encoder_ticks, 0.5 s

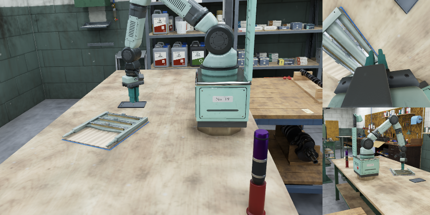R joints 7 43 -5 121 8 13 24, 400 -114 855, 3 -3 -100, -67 -74 0, 14. Camera 81 1213 1284, 13 -93 -33, -99 -12 -5
2130,2543,1996,3426,2134,2202,2326,14

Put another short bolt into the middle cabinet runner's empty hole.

2280,2543,2100,3406,1933,2195,2024,12
